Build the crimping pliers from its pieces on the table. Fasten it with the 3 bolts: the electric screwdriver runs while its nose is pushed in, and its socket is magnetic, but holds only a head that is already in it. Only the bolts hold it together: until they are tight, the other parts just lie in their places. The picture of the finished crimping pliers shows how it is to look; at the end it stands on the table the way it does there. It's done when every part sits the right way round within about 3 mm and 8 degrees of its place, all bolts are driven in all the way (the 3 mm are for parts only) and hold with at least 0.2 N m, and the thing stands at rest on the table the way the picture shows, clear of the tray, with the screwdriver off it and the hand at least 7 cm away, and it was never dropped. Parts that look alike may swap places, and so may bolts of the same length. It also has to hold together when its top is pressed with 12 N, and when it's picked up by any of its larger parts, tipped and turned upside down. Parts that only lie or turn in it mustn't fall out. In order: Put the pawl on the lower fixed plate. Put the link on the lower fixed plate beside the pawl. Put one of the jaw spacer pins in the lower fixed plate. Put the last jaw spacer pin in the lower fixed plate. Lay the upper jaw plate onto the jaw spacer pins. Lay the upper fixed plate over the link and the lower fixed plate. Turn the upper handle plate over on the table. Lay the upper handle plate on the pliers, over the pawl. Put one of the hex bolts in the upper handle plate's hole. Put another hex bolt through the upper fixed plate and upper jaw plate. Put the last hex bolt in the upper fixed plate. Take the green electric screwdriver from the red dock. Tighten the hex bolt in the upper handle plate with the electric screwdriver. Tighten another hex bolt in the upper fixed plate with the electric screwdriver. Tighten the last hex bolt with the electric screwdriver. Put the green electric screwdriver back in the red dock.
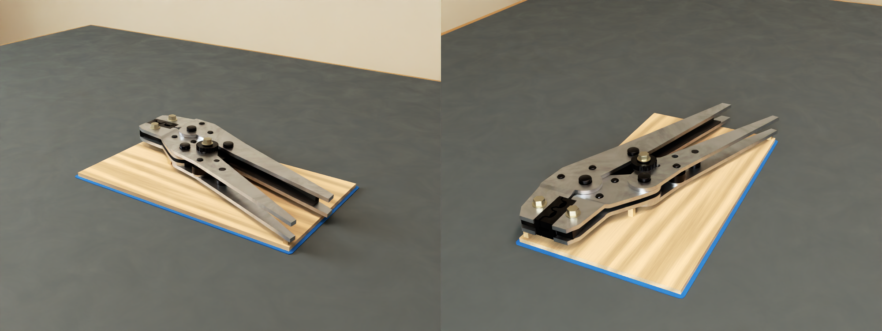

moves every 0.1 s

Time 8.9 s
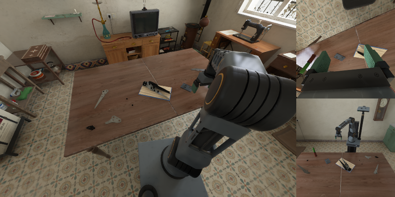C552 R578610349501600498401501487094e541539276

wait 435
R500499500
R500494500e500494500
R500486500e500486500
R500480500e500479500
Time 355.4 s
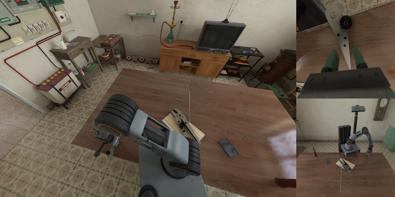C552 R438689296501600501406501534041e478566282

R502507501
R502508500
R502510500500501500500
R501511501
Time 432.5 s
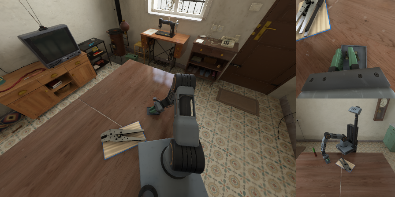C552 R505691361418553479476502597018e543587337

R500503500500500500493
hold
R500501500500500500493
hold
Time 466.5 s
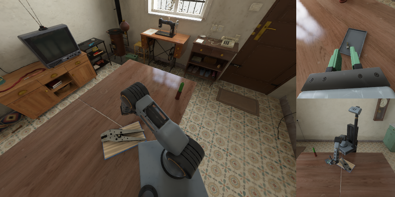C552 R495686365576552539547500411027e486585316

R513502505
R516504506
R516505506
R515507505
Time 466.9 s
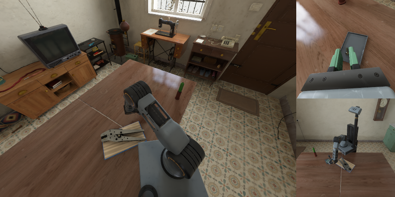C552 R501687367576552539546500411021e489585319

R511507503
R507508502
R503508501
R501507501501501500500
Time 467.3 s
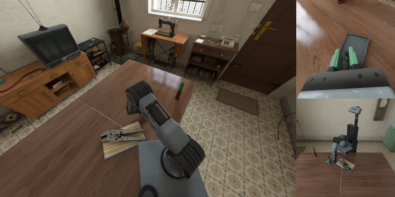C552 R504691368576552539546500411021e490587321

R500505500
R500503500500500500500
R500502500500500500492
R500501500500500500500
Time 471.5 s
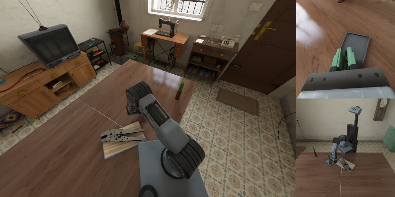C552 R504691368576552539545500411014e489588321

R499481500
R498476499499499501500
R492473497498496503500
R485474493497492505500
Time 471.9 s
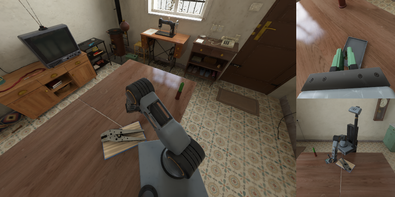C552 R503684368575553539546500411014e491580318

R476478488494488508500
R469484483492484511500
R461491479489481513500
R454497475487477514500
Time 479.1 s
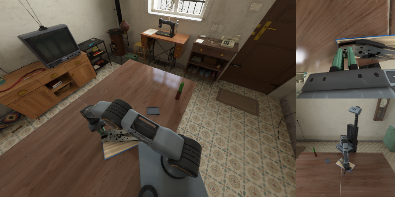C552 R415684312520593469586499551014e469591297

R500500501501500499500
R499502501502500498500
R498502500502500498500
R499502500
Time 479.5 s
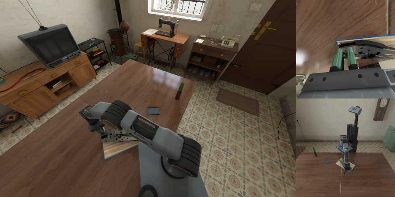C552 R415684312522593471586496551014e468592297

R500502500
hold
R500502500
R500503500
hold
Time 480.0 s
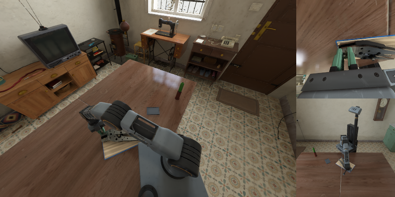C552 R415685312522593471586496551014e468593297

R500500500
hold
hold
hold
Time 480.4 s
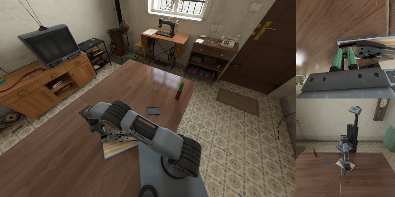C552 R415685312522593471586496551014e468592297

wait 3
R500501500
R500502500
R500503500
hold
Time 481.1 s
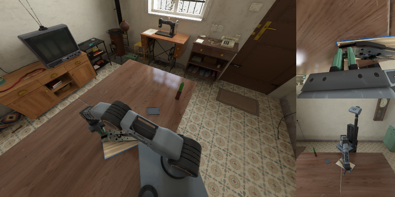C552 R415685312522593471586496551014e468593297

hold
R500500501
R500501501
R500502501
R500502501
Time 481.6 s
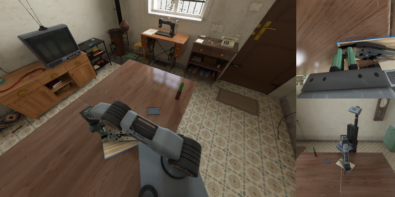C552 R415686312522593470586496551014e468593297

R500502501
R500502500
R500502500
R500502501
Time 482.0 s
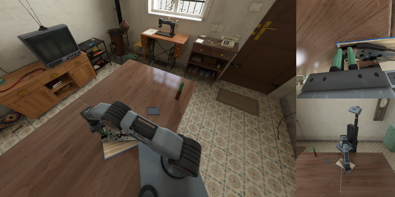C552 R415687312522593471586496551014e468594297

R500502501
R499502501
R499502501
R500502501
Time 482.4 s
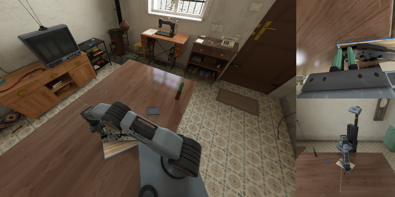C552 R415688312522593470586496551014e467595297

hold
hold
R499501501
hold
R499502501
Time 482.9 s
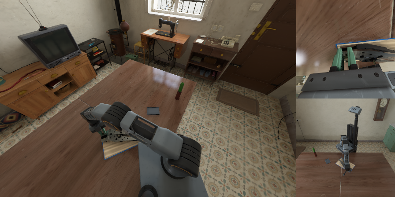C552 R415688312522593470586496551014e467595297

hold
R500502500
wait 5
R501502500
R500502499
hold
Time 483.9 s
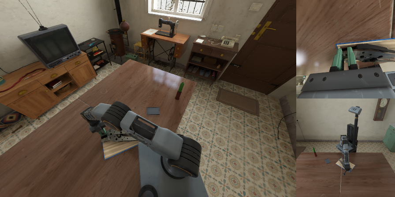C552 R415688312521593471586497551014e467595297

R499502500
hold
R500502501
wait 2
R501502502
R502502501
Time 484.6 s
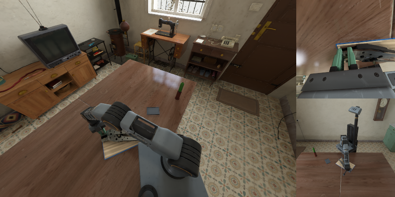C552 R415688312522593470586497551014e467595297

hold
R502502500
R502502499
hold
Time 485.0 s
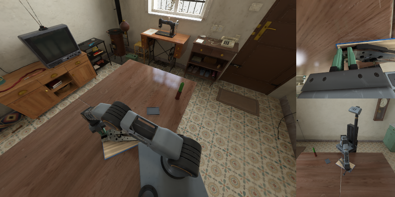C552 R415688312521593471586497551014e468594297

R501502498
hold
R500502498
hold
R499503498
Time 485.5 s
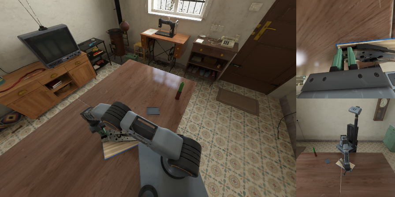C552 R415688312521593471586496551014e467594297

R498502499
hold
R498502500
R498502501
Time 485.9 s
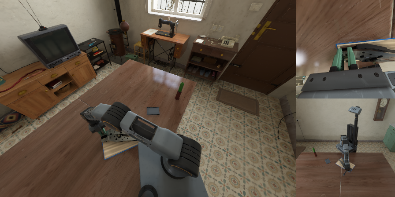C552 R414688312522593471586496552014e467595297

hold
R498502502
hold
R499502501
R500501500
R501501500500499500500
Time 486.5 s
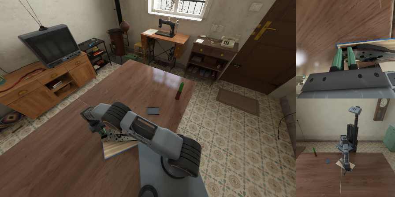C552 R415688312522593470586496551014e467595297

R502501499500499500500
R503502499
hold
R502502499
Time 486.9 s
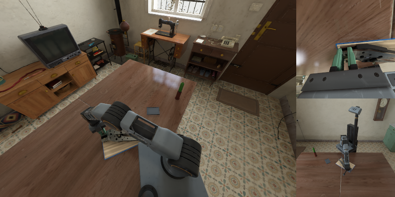C552 R415688312521593471585497552014e468594297

R501502499500500499500
R502502499
R503503499
R504503500
R504502499
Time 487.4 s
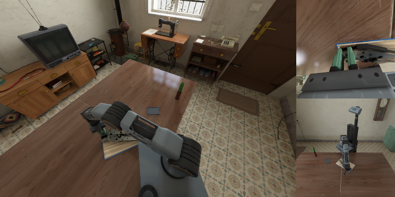C552 R415688312521593471586497552014e468594297

R505502498
R500500500500500500500
hold
hold
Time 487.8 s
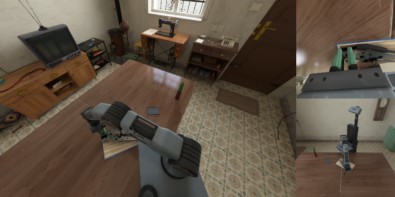C552 R415688312521593471586497552014e468594297

hold
hold
hold
R501500500500500500514
R501500500500500500506
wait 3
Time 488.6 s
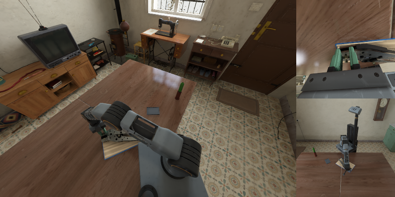C552 R415688312521593471586497552020e468594297

hold
hold
hold
hold
hold
hold
hold
hold
hold
hold
hold
hold
R500500500
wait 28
R500498500
R500495500
R500489501
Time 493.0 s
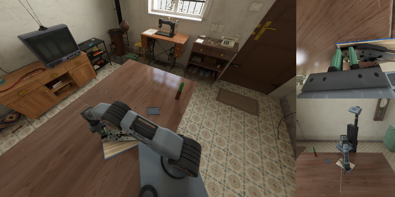C552 R415687312521593471586497552020e468593297

R502484502500501500500
R506479503500505500500
R511477506501509500536
R519476511501514500500
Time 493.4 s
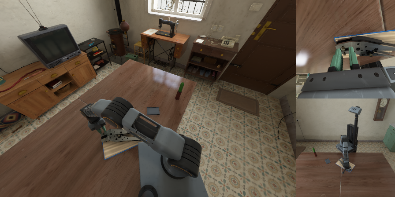C552 R417680313519593470588497548020e471586297

R527478516501520501500
R532482520502526501500
R536485523503530500500
R538487524503532500500
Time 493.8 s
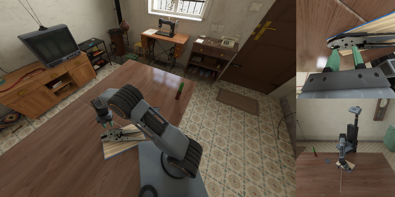C552 R430671321507595469599497513041e482572300

R540489524503533500500
R540490524502533499500
R540490524502533499500
R539489524503533499500
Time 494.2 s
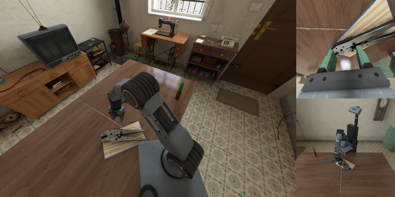C552 R446667331492596473594498465056e495561303

R539488524503532498500
R539488524502532498500
R541488523502533498500
R544487524502533497500
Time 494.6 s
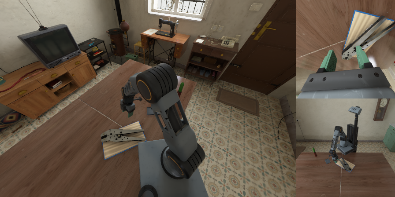C552 R462662341483597482567498426056e507554302

R546486525502533497500
R545487526501533497500
R543488526501533497500
R542489525501532496500
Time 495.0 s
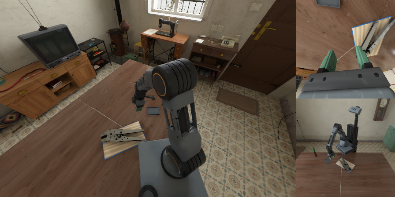C552 R481656351481598493525498403056e518549300

R541490526501532496500
R544491526500533497500
R547491527500533497500
R547490526499533497500
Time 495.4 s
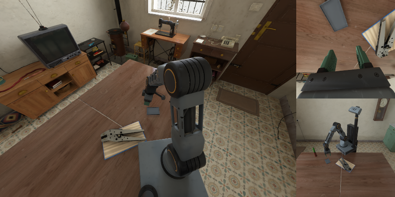C552 R499652362485599502477498403056e525547300

R546489526499533496500
R545488526499533496500
R544488526498533497500
R543488526498533497500
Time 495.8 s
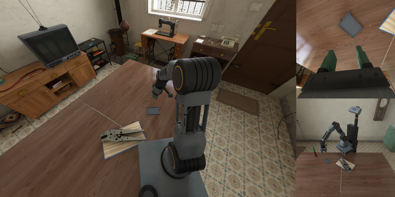C552 R518648373491599506434499425056e531547302

R544488525498532497500
R544488524498532498500
R544488524498533498500
R543489524497533498500
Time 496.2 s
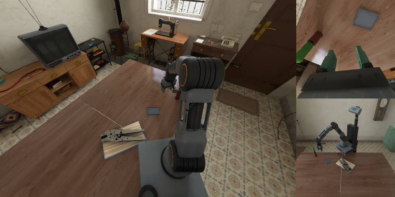C552 R537643383498600506407500463056e537550306

R543489525497533499500
R543489526497533500500
R543490526498533500500
R542490524498532499500
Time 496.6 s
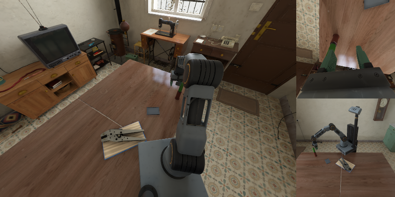C552 R555638393501600502401500511056e543556314

R541491521497531500500
R535494518498527500500
R528499514499522500500
R519503510499515500500
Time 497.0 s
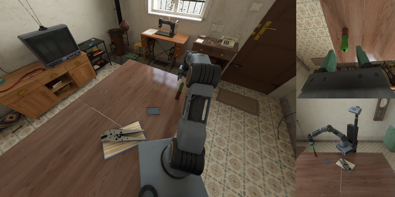C552 R570636401501600499412502548056e550563321

R513506507499510500500
R506507504
R502506502
R500503500500500500500
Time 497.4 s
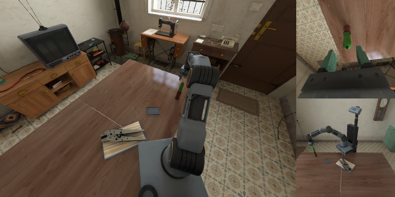C552 R574638403501600498417502556056e552567323

hold
R500500500
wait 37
R500500500500500500488
R500502500
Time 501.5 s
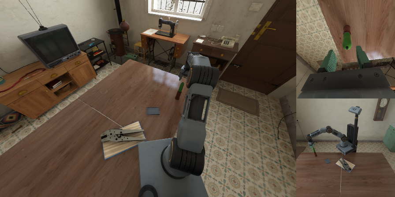C552 R574639403501600498417502556056e552567324

R499504500
R498508501
R498512501501500500500
R498516501
